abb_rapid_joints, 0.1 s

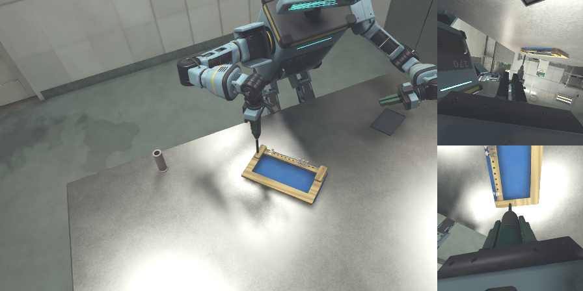R joints 149 75 -105 114 101 -97 -8, 435 -398 203, 1 1 -100, 73 -69 0, 36. L joints 71 37 -30 87 124 -93 107, 485 156 146, -34 -90 -25, 93 -36 0, 8. Torso joints 350. Base. Camera 1320 -745 1197, -65 14 -75, 33 93 -12
T_ROB_R: MoveAbsJ [148.6,75.4,-105.4,114.2,101.3,-96.6,-7.8], vmax, fine, tool0;
T_ROB_R: g_MoveTo 36.0;
T_ROB_L: MoveAbsJ [71.2,36.6,-29.9,86.8,124.1,-92.6,107.0], vmax, fine, tool0;
T_ROB_L: g_MoveTo 7.5;
Set_torso [349.6];
Set_base [0.0,0.0,0.0];

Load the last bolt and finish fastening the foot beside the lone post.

T_ROB_R: MoveAbsJ [148.7,75.7,-105.2,114.5,101.2,-96.7,-7.8], vmax, fine, tool0;
T_ROB_R: g_MoveTo 0.0;
T_ROB_L: g_MoveTo 8.8;
Set_base [-0.1,-0.2,0.0];
